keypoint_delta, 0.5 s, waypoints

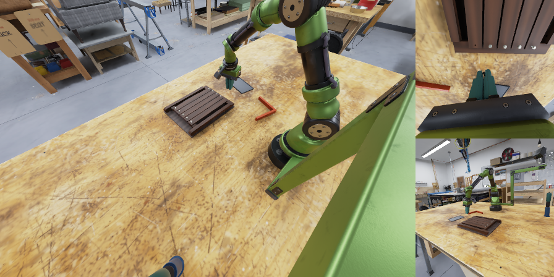R 119 454 665, 12 98 18, -83 0 56, 6. Camera 536, 0 82 57, 100 0 0

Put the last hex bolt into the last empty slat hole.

R426510429502500491514500493
